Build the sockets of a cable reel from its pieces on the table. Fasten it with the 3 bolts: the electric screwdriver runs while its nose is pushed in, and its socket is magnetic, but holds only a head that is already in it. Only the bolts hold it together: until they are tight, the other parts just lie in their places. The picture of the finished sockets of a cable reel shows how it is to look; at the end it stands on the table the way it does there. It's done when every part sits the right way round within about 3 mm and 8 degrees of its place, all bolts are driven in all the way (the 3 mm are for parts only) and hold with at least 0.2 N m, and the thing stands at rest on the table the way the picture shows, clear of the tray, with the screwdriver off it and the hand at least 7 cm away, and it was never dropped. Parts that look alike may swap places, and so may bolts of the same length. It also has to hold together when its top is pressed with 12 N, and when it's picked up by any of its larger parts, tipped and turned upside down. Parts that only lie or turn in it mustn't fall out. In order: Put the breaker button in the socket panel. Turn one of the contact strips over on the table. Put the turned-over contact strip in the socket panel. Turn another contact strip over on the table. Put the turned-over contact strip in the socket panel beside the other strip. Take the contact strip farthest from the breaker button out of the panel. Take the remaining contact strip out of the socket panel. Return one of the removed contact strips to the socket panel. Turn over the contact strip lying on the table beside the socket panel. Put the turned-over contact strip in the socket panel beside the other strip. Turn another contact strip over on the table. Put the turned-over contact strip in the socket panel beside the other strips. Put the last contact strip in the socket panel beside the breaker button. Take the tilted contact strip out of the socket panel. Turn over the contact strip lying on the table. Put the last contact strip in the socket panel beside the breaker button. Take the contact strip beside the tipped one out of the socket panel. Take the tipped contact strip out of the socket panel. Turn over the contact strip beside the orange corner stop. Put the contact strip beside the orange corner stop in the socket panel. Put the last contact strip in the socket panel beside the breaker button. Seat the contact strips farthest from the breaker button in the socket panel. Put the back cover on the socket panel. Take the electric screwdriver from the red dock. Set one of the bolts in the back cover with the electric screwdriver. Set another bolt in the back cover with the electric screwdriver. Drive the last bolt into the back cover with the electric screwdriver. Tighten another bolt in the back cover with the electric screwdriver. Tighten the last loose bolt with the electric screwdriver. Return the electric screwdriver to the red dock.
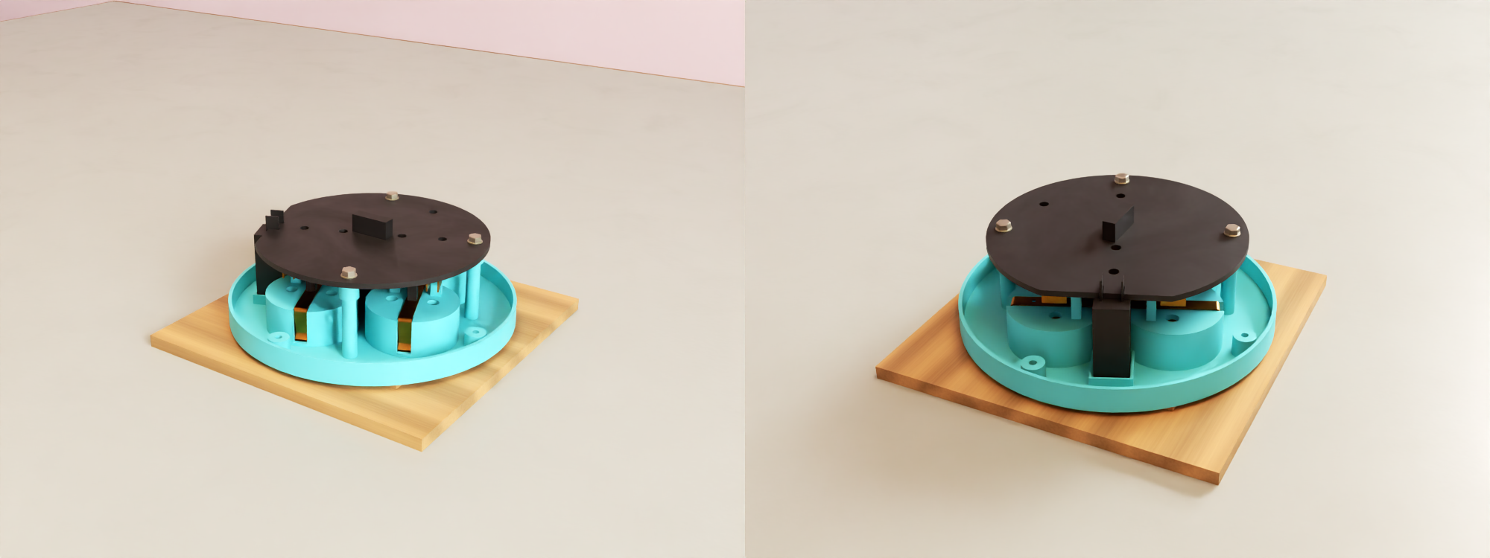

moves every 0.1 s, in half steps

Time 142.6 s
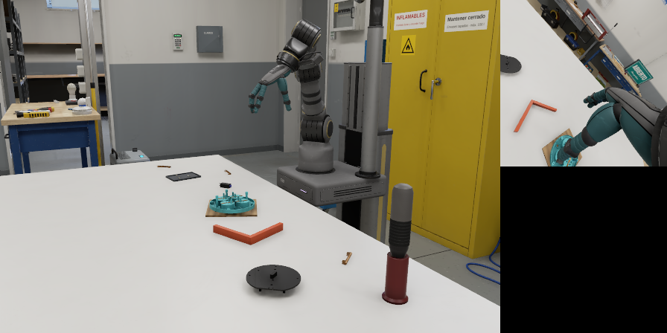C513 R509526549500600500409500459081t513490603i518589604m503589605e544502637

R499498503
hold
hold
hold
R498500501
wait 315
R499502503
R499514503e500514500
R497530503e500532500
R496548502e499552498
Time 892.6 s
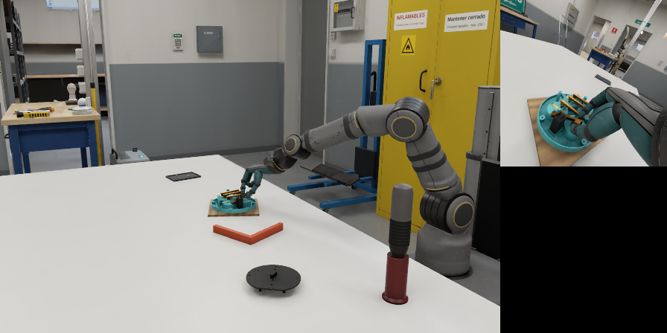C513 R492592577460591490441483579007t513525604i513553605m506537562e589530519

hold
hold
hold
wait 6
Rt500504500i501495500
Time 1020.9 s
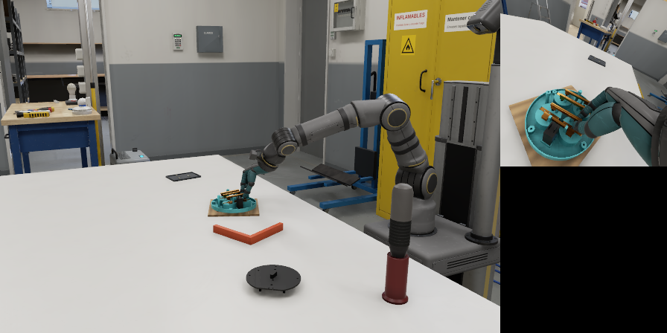C513 R491595582467593482458503591000t513531604i514545605m506536560e595532572

Rm500500497
Ri501493498m500500497
hold
Rm500500497
hold
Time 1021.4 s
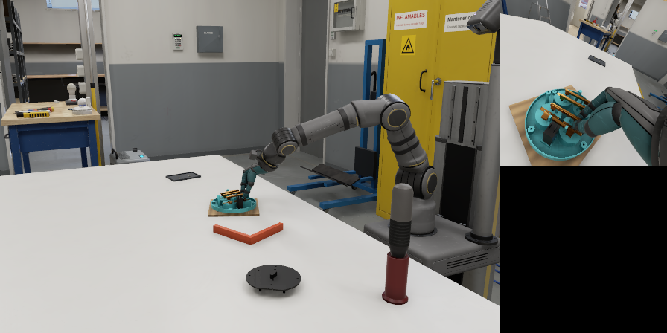C513 R491595582467593482458503591000t513532605i514545606m506536556e595532572

hold
Rm500501499
Rm500501499
hold
R498500501492496497500
R496500502487490494500
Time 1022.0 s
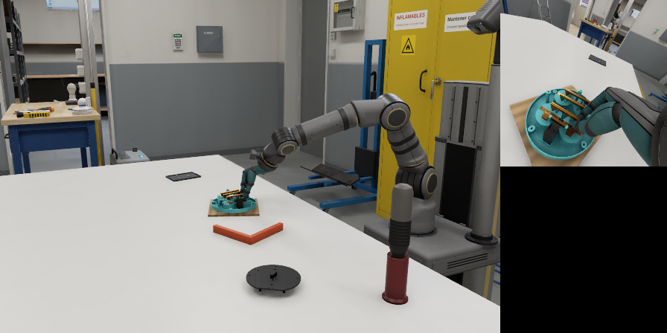C513 R491595582468592480457505590000t513532605i514545606m506537554e595532573

R497498503481486490500
R497496503482488492500
R502496499510506503500
R504496494537526517500
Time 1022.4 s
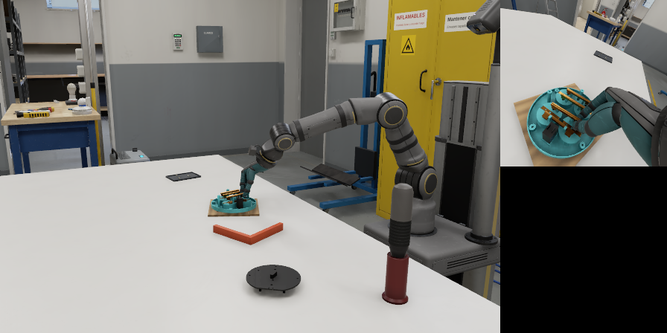C513 R491594582470592476455509589000t513531605i514545606m506537554e595531576

R503496497521514509500
R499492503485490495500
R499492507488492496500
R502494499519512510500
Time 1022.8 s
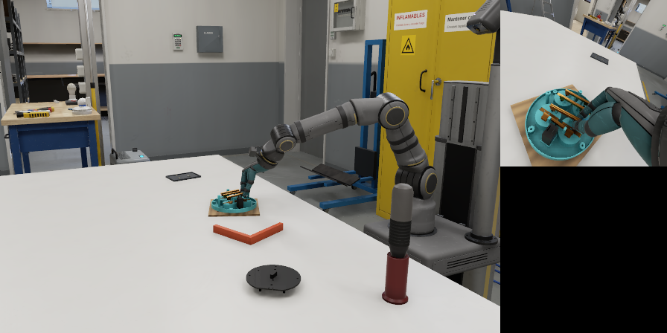C513 R491594582469592478456507590000t513532605i514545606m506537554e595531575

R500496496513508506500
R497496499482488492500
R497494503487492494500
R499492498519510510500
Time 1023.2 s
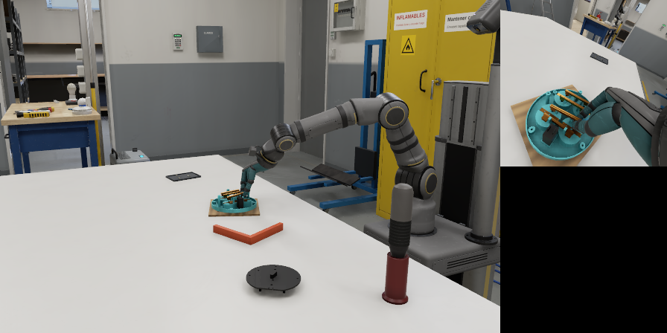C513 R491593582469593478457507590000t513532605i514545606m506537554e595531575

R500492496513506506500
R496494502483488494500
R498494505488494496500
R501494497517512510500
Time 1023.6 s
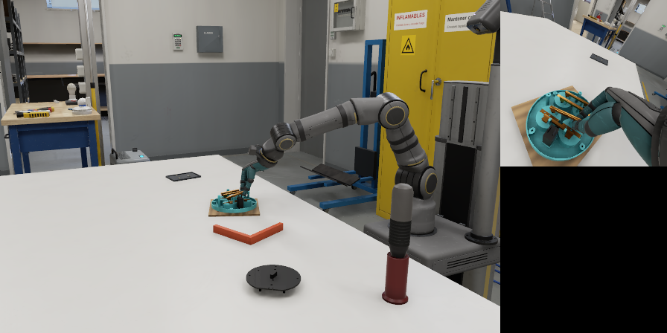C513 R491593582469593479457506590000t513532605i514545606m506537554e595531575

R502494495511508506500
R499494503482488492500
R499494507487492494500
R500492500521512509500
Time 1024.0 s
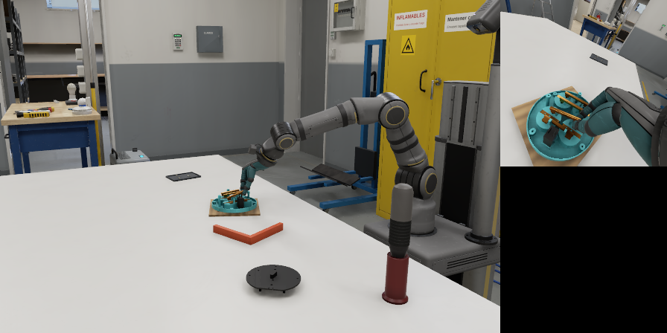C513 R491592582469593478457507590000t513532605i514545606m506537554e595531575

R503490492532518515500
R500490494516510508500
R499492503493496499500
R498494505483490494500
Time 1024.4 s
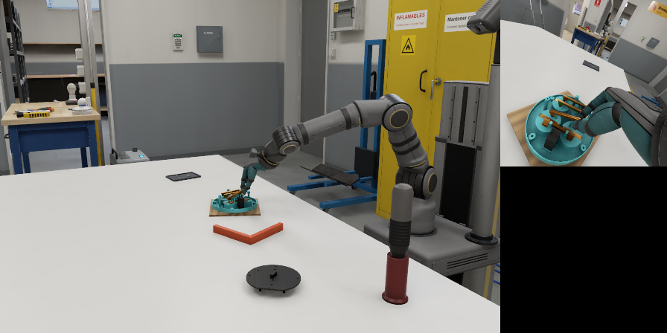C513 R491591582464593488461497592000t513532605i514545606m506537554e596532571

R500488504485490495500
R501482502
R500478500
R500480500
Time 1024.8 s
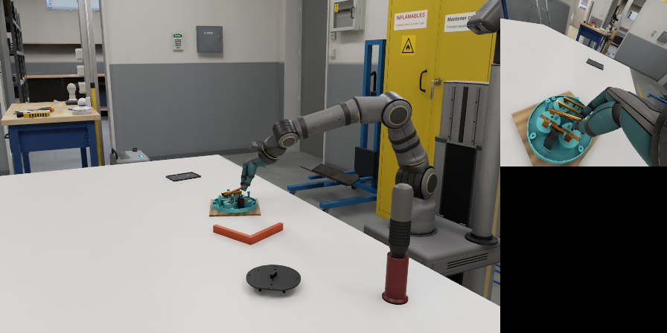C513 R491588582466592482458502591000t513532605i514545606m506537554e597531574

R500486500499500498500
hold
hold
R498500501
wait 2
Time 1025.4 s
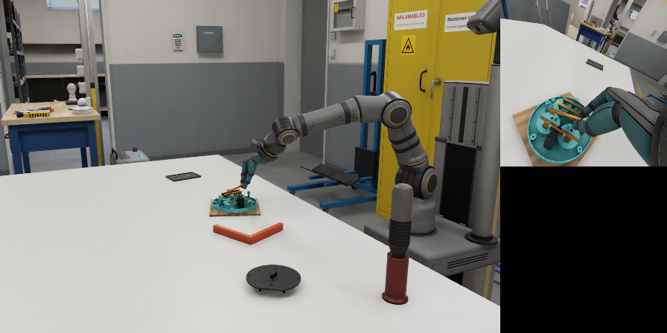C513 R491587582467593482458503591000t513532605i514545606m506537554e597531574

hold
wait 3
Rt500507497
hold
hold
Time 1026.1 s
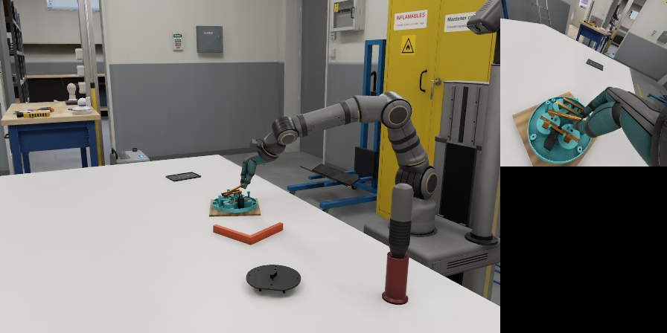C513 R491587582467593482458503591000t512532604i514546606m506537554e597531574

hold
Rt501506498
hold
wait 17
R503494501
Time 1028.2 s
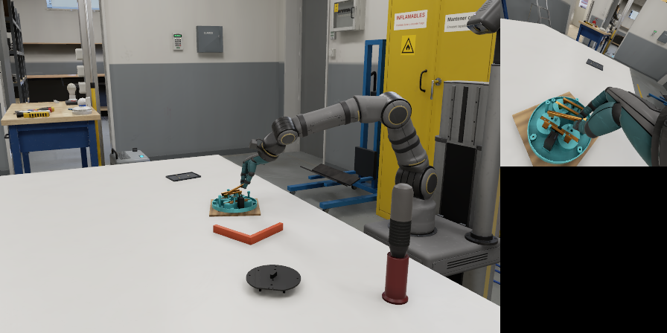C513 R491587582467593482458503591000t512532604i514545606m506537554e597531574

R506482504
R515472511t502506498
R525468518
R536472531
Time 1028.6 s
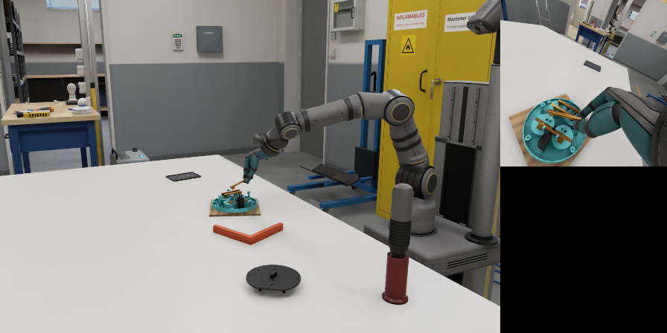C513 R494583584467593482458503591000t513532604i514545606m506537554e599529576

R547482541
R552492554
R551500561498500501500
R540506566497500503500
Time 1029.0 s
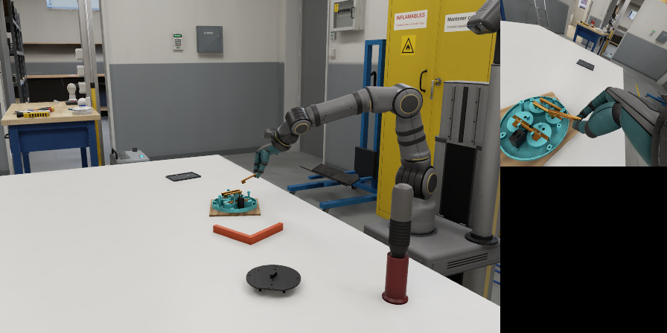C513 R502581592466592481458503591000t513532604i514545606m506537554e607525583

R522510571497502508500
R500516574497504510500i501492497
R480522573496504510500
R467528572494504513500i501493497
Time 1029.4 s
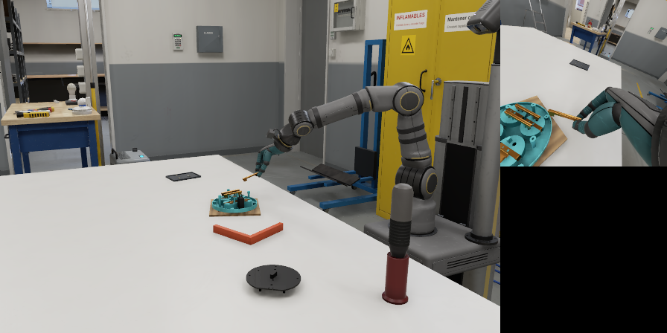C513 R502584604461590480459503591000t513532604i514545605m506537554e610524586

R462528567493504514500
R462528565493504516500
R462526565493504516500
R465530562494504513500
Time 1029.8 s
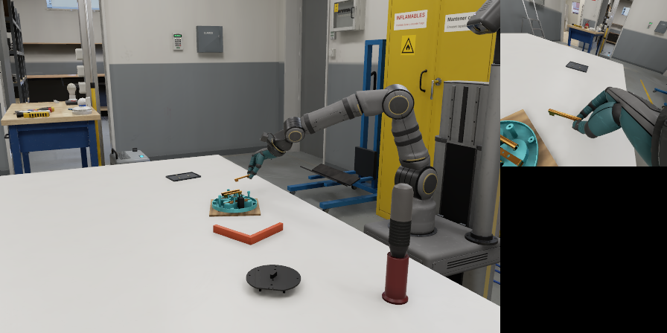C513 R495589615453585477461504592000t513532604i514545605m506537554e603526585

R470534553496504512500
R477538539497502508500t500507498
R486540523498502505500
R492540512
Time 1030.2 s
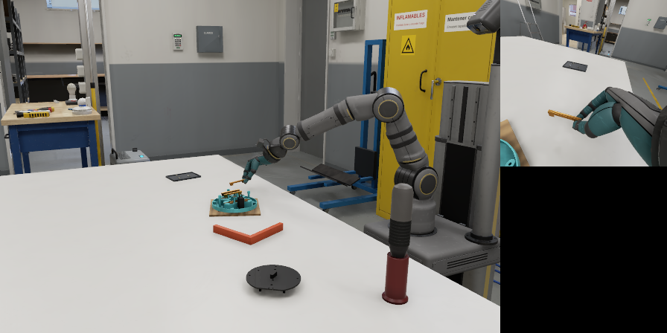C513 R491595621450583476462504592000t512532604i514545605m506537554e597528586

R495540504499500503500
R496538502t501507498
R499534503
R501526502
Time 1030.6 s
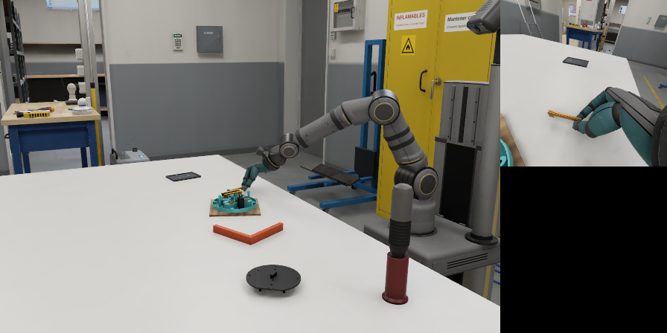C513 R491601622449582476462504592000t512532604i514545605m506537554e594530585

Rt502506498
hold
hold
Rt501507498
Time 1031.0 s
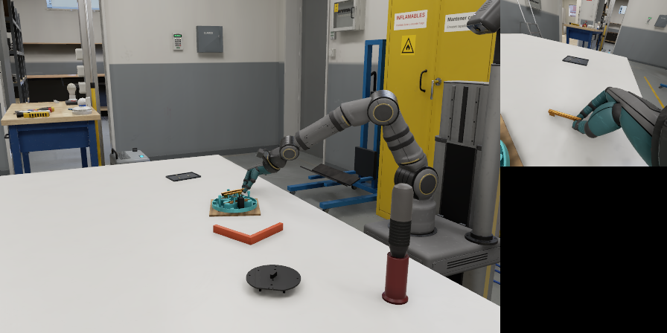C513 R491603622449582476462504592000t513532604i514545605m506537554e593530585

hold
hold
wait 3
R498502501
R500506500
